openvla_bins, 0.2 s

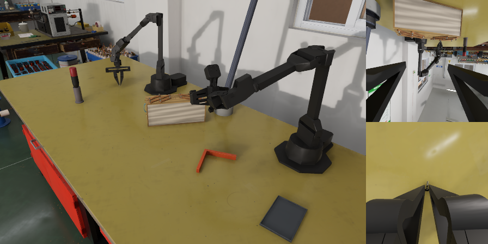R -403 -245 1671, 3 94 35, -97 11 -20, 6. L 63 -112 1040, -40 -20 90, -91 18 -36, 66. Camera 664, 1 -86 -50

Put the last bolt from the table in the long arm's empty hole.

135 125 109 141 108 118 13 128 128 128 128 128 128 255
